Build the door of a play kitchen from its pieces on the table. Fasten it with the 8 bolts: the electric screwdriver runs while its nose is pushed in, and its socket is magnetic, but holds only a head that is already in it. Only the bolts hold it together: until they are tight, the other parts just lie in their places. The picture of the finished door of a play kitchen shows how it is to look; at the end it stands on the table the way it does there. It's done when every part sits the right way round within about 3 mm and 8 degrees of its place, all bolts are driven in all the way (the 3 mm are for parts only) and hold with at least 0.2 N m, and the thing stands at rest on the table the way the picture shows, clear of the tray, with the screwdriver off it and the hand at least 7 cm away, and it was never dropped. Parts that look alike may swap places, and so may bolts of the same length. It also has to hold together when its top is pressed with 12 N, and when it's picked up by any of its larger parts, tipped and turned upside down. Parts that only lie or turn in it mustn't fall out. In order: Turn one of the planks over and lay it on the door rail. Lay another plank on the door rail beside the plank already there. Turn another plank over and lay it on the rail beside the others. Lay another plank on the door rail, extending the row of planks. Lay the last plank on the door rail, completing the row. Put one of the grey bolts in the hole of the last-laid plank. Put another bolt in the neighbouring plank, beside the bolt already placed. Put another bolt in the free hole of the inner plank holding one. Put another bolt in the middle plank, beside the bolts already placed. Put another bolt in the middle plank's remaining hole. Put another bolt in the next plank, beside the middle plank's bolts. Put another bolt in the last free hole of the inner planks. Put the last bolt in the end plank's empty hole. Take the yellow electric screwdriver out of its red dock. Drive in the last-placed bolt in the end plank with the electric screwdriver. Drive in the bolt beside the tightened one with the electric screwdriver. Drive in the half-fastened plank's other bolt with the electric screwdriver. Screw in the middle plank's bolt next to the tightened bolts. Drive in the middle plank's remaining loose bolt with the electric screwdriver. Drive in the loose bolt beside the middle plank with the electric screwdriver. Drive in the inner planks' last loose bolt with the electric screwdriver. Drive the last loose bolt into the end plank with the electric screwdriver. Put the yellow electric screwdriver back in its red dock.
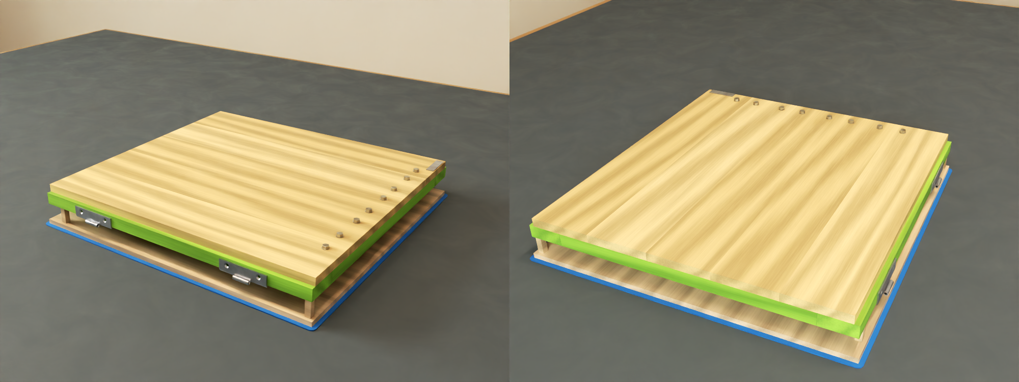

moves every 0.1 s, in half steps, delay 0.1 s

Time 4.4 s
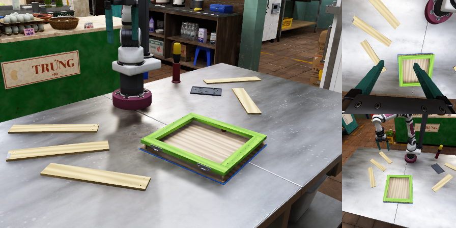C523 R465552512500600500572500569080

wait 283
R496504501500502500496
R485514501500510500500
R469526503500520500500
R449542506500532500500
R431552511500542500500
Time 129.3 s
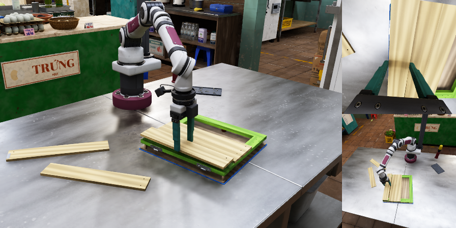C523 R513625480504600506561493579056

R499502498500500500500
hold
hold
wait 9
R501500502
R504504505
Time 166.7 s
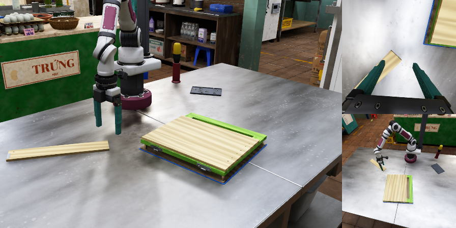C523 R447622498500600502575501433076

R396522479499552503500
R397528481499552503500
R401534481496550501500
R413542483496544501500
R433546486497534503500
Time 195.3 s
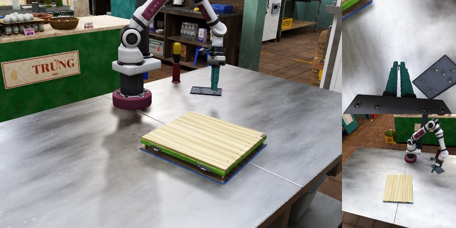C523 R552622602495596472449522583006

R521486401473472512500
R520488403471472513500
R520488405471472513500
R520488405471472513500
R520488405471474513500
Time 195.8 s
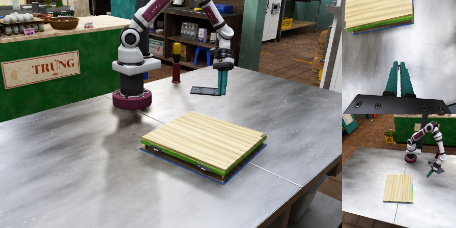C523 R558619577494587450428531562006

R520488405471474513500
R522488404471474513500
R523486402470474516500
R526486403470476516500
R526488403470478516500
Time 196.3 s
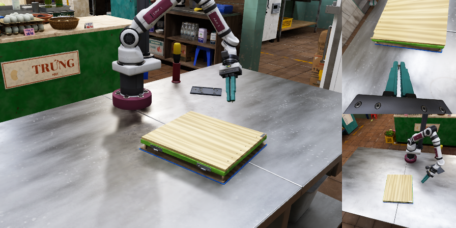C523 R563616552497571430412532536006

R525492406470478516500
R523492406470478516500
R521494407468478518500
R521496407468478518500
R521500407468480518500
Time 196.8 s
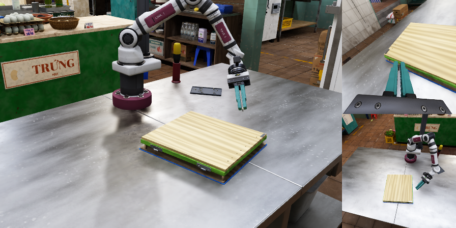C523 R568614528501551414403523512006

R521504407468480518500
R522510411470482517500
R523518417471482515500
R518526434477486513500
R510530458484490508500
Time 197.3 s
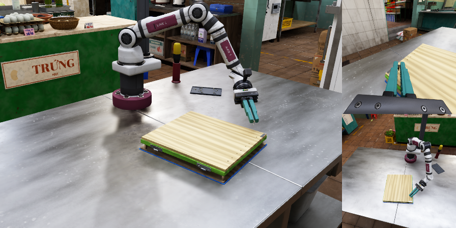C523 R573617505508529405401508494006

R504526482
R502514493
hold
hold
hold
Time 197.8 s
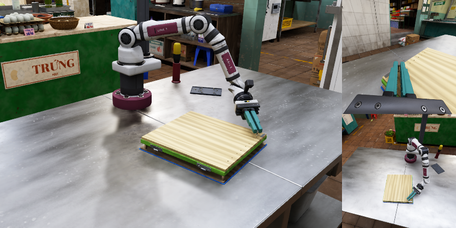C523 R574621501511525404401505490006

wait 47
R500502500
R500506500
R499506498
hold
R500502500
R501504502
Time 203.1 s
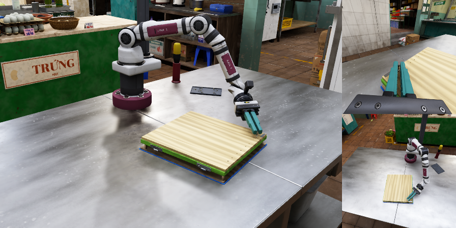C523 R574622501511525404401505490006

R500506500
hold
R498504501
R499506503
R501506502
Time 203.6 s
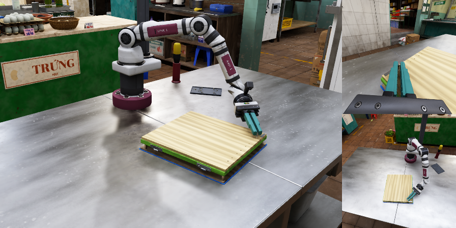C523 R574623501511524404401505490006

hold
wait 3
R500500500500500500515
R500500500500500500507
hold
hold
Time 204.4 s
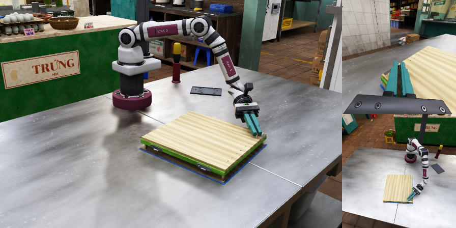C523 R574624501511524404401505490013

hold
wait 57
R499496503
R498484507499502498500
R498470518502508495500
R492462541506520487500
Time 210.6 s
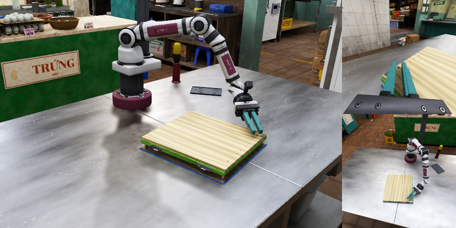C523 R574621502509525404401507492013

R488464566509532478500
R485474587512540470500
R485482597515546467500
R483488602515548467500
R483494604515550465500
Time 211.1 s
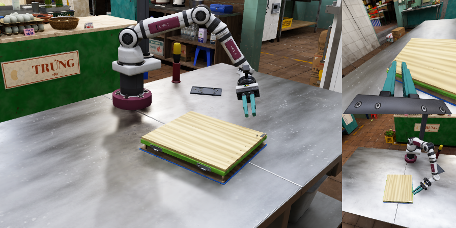C523 R570614524485536408409531527013

R484496606515550465500
R486498606515550467500
R485502604515548467500
R485506604517548464500
R485506604517550464500
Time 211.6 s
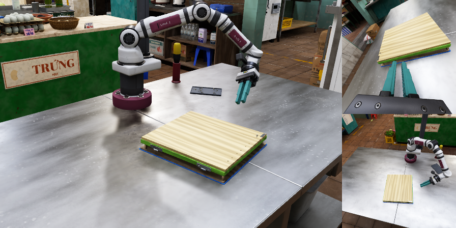C523 R567614551464555425441549565013

R484508606517550466500
R482508607517550466500
R482510607515548467500
R484512606515548467500
R485514608517548464500
